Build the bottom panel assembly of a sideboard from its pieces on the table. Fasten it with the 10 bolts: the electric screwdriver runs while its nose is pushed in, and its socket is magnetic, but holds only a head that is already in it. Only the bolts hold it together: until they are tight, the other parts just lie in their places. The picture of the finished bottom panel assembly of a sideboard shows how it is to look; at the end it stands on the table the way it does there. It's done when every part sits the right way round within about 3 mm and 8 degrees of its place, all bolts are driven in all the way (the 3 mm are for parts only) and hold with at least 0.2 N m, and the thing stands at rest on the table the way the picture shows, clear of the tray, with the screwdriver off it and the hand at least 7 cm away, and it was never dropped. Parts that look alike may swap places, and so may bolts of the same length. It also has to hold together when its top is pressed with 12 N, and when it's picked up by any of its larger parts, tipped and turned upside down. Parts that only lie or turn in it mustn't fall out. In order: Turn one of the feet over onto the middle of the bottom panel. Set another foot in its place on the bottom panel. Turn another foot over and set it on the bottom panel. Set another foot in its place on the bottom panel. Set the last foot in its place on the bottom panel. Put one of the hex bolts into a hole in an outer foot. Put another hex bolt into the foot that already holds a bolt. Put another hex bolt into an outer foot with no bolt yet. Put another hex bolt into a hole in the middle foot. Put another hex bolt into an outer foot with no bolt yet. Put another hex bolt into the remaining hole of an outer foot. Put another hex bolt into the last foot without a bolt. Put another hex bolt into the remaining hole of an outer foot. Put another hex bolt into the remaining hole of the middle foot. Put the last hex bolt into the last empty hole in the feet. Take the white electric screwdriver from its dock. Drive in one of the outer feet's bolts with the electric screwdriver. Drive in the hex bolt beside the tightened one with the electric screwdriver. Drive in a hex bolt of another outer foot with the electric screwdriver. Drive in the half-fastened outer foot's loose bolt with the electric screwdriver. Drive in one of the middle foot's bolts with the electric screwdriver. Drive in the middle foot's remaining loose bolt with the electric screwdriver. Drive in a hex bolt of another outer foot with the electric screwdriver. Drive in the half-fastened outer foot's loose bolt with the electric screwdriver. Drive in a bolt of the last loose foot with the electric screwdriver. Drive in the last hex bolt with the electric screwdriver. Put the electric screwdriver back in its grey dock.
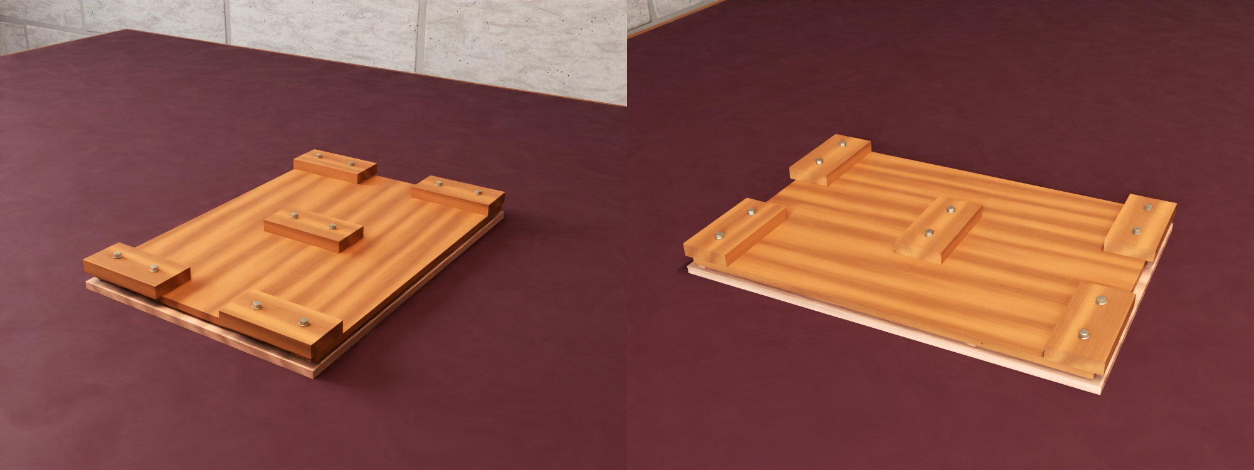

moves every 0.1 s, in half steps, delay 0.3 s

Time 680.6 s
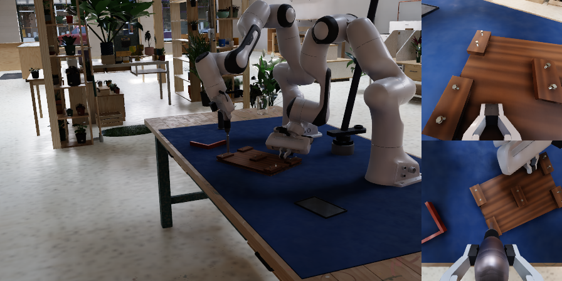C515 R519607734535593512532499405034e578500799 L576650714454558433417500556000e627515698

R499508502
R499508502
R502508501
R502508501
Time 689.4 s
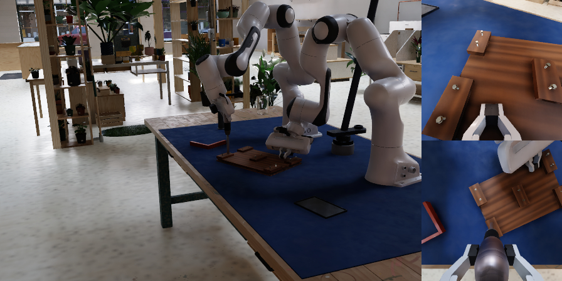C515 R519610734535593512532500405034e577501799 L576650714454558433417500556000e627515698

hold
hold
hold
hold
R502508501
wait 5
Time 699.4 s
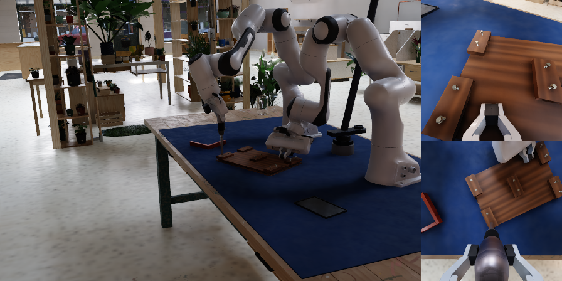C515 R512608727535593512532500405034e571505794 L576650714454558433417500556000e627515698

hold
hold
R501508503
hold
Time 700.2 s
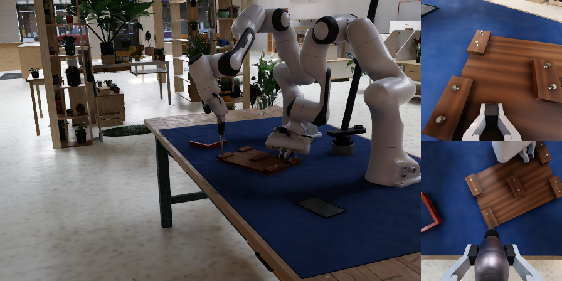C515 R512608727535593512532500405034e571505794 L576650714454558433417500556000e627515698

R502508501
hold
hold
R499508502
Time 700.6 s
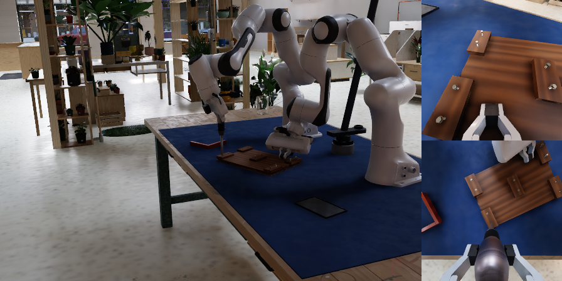C515 R512608727535593512532500405034e571505794 L576650714454558433417500556000e627515698

hold
hold
hold
hold
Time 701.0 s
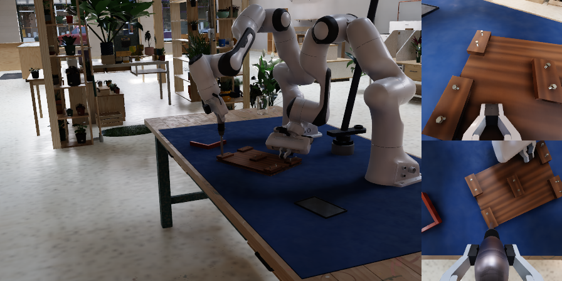C515 R512609727535593512532500405034e571505794 L576650714454558433417500556000e627515698

hold
hold
hold
hold
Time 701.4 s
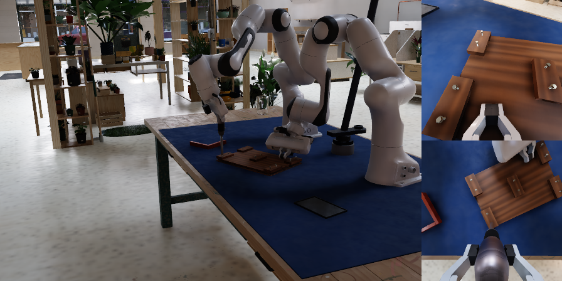C515 R512609727535593512532500405034e571505794 L576650714454558433417500556000e627515698

hold
hold
hold
hold
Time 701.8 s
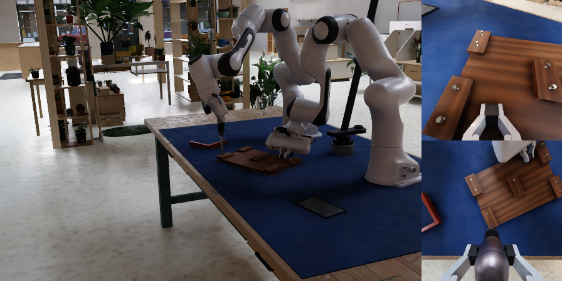C515 R512609727535593512532500405034e571505794 L576650714454558433417500556000e627515698

hold
hold
hold
hold
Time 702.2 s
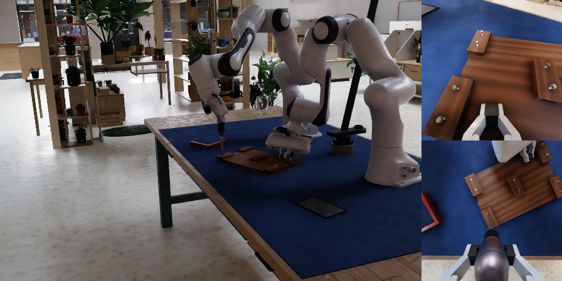C515 R512609727535593512532500405034e571505794 L576650714454558433417500556000e627515698

hold
R500508500
hold
hold
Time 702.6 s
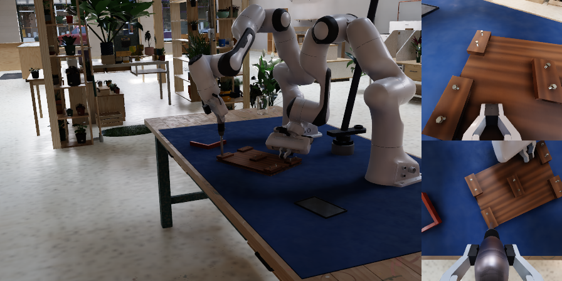C515 R512609727535593512532500405034e571505794 L576650714454558433417500556000e627515698

hold
hold
R502506501
hold
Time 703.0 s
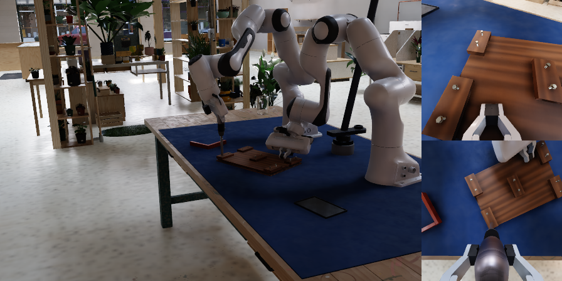C515 R512609727535593512532500405034e571506794 L576650714454558433417500556000e627515698

hold
hold
hold
hold
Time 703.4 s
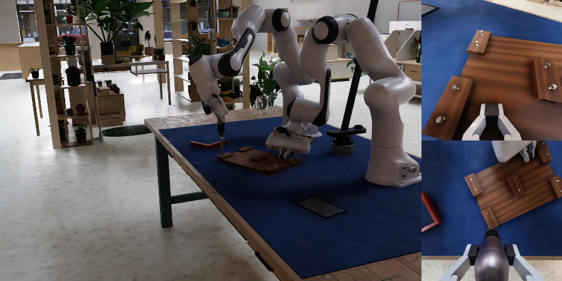C515 R512609727535593512532500405034e571506794 L576650714454558433417500556000e627515698

hold
hold
hold
hold
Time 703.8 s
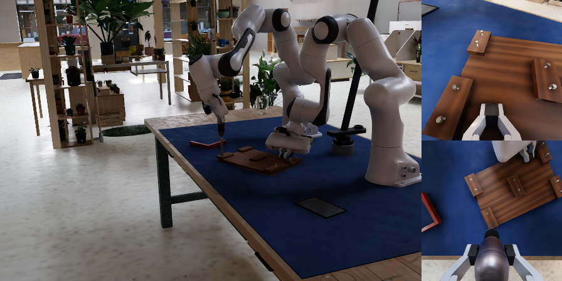C515 R512609727535593512532500405034e571505794 L576650714454558433417500556000e627515698

hold
R499508502
hold
hold
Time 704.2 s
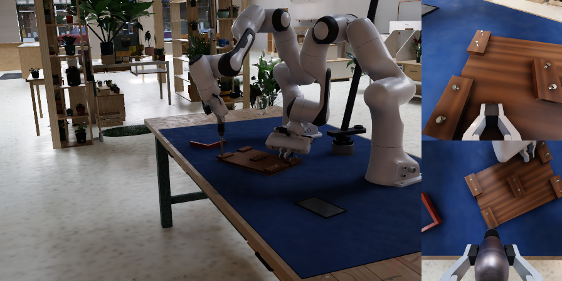C515 R512609727535593512532500405034e571505794 L576650714454558433417500556000e627515698

hold
hold
hold
hold
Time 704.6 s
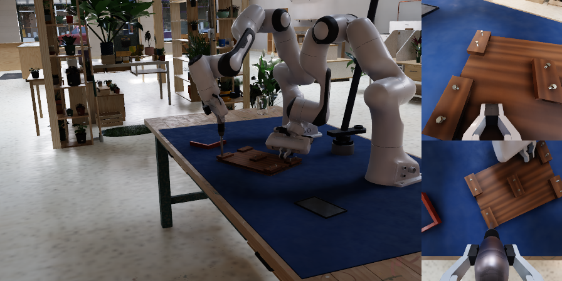C515 R512609727535593512532500405034e571506794 L576650714454558433417500556000e627515698

hold
R500508500
hold
hold
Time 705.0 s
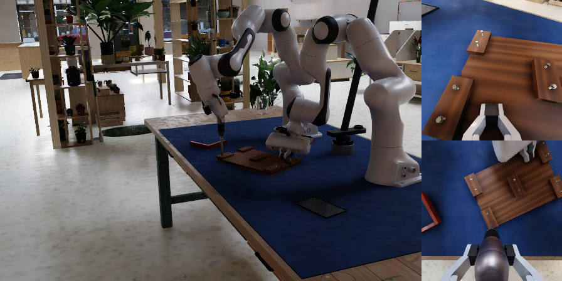C515 R512609727535593512532500405034e571506794 L576650714454558433417500556000e627515698

hold
hold
hold
hold
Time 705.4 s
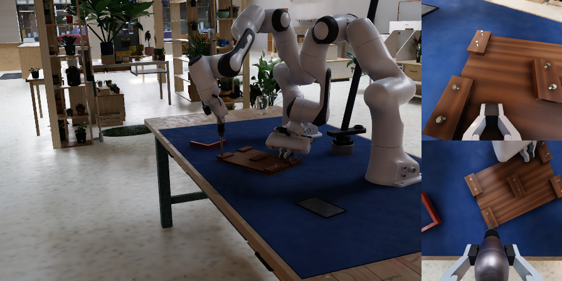C515 R512609727535593512532500405034e571506794 L576650714454558433417500556000e627515698

hold
hold
hold
R499508502
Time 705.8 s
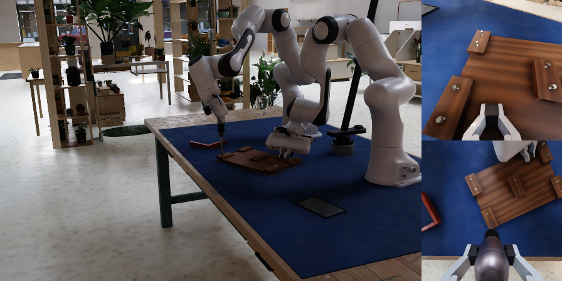C515 R512609727535593512533500406034e571506794 L576650714454558433417500556000e627515698

hold
hold
R502508501
hold
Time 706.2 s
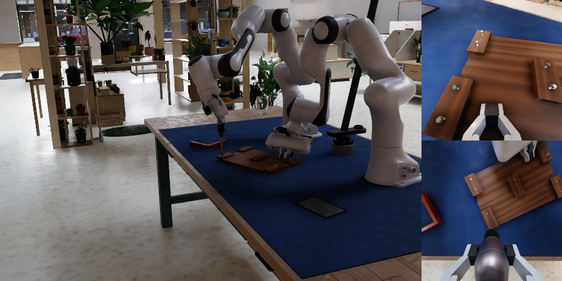C515 R512610727535593512532500405034e571506794 L576650714454558433417500556000e627515698

hold
hold
hold
hold
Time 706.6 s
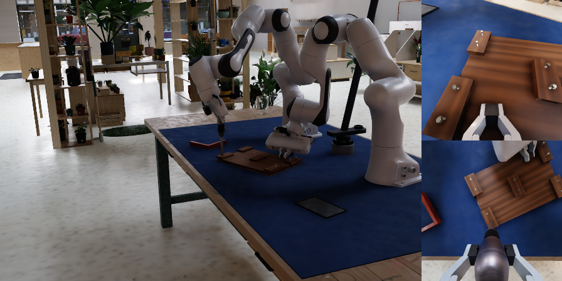C515 R512610727535593512532500405034e571506794 L576650714454558433417500556000e627515698

hold
hold
hold
hold
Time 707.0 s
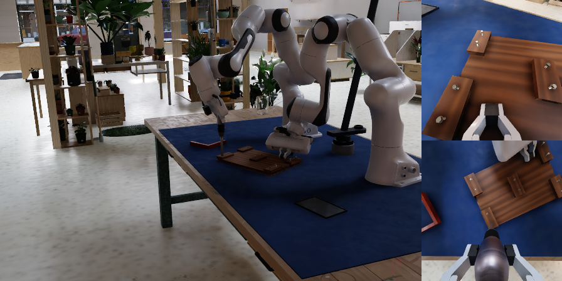C515 R512610727535593512532500405034e571506794 L576650714454558433417500556000e627515698

R500508500
hold
hold
hold
hold
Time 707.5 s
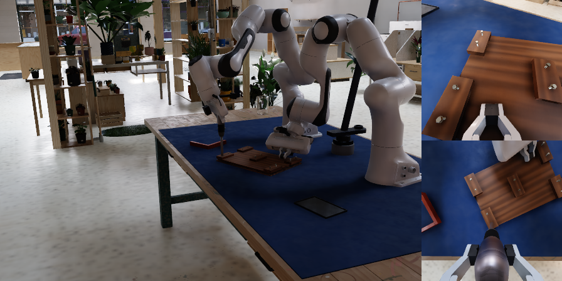C515 R512610727535593512532500405034e571506794 L576650714454558433417500556000e627515698

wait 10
R501504503
R501500503
R500496500
R500492500
R500486500
R503480503
R508480509
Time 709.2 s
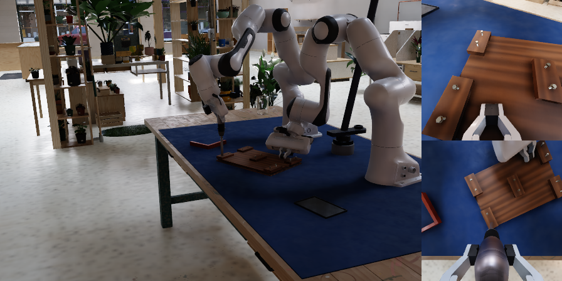C515 R512609727535593512532500405034e571505794 L576650714454558433417500556000e627515698

R516486516
R524492524
R528498526
R522500524
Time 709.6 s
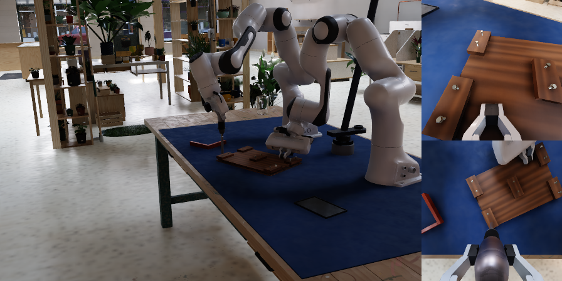C515 R513606728535593512532500405034e573504796 L576650714454558433417500556000e627515698

R516504516
R508508509
R504510501
R502510501
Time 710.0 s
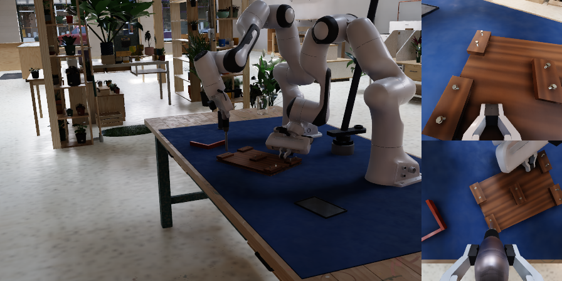C515 R518606733535593512532500405034e577501799 L576650714454558433417500556000e627515698

R500508500
R498506499
R500506500
R500504500
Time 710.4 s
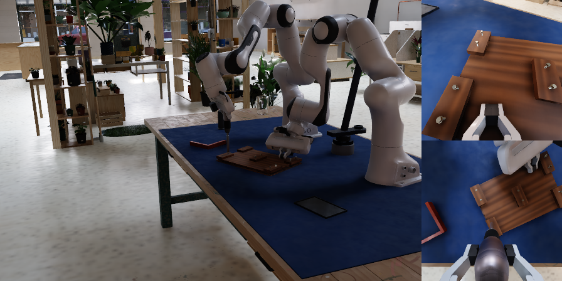C515 R519608734535593512532500405034e577501799 L576650714454558433417500556000e627515698

R500506500
R500506500
R500506500
R500504500
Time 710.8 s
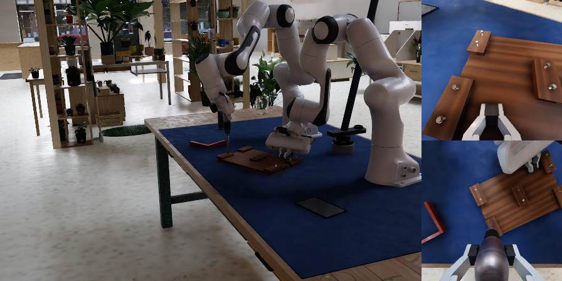C515 R519609734535593512532500405034e577501799 L576650714454558433417500556000e627515698

R500508500
R502508501
R502508501
R502510501
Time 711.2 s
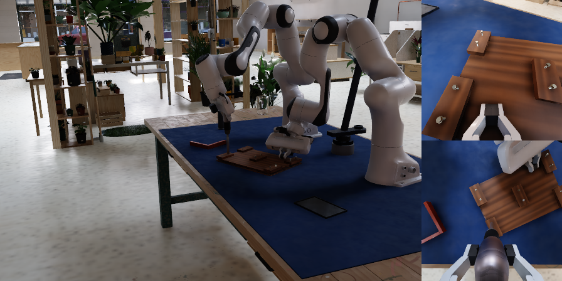C515 R519609734535593512532500405034e576501799 L576650714454558433417500556000e627515698

R500510500
hold
hold
hold
